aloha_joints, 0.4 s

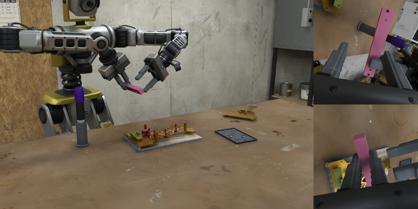R joints 97 42 -96 114 -74 55 -107, 398 -25 198, 1 55 -84, 10 83 55, 14. L joints 89 48 -96 106 -52 42 37, 433 30 202, 0 -82 -58, 0 -58 82, 56. Torso joints 368. Base. Camera 1396 -805 450, -70 67 -25, 69 72 -1
[1.552, 0.841, -1.673, 1.847, -0.901, 0.725, 0.642, 0.51, 1.692, 0.730, -1.680, 1.981, -1.293, 0.959, -1.865, 0.13, 0.368, 0.000, 0.000, 0.000]

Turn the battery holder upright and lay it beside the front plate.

[1.569, 0.822, -1.695, 1.847, -0.898, 0.704, 0.652, 0.51, 1.685, 0.674, -1.719, 1.944, -1.291, 0.892, -1.969, 0.00, 0.364, 0.000, 0.000, 0.000]
